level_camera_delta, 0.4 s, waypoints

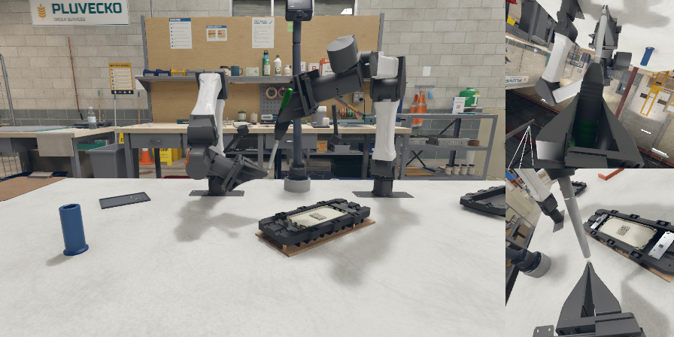R 32 186 761, 87 49 6, -5 20 -98, 2. L 82 31 727, -90 27 33, -31 12 -94, 35. Camera 312, 0 22 98, 100 0 0

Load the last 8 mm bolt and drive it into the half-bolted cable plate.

R500498499500500500498 L500500500501499499490
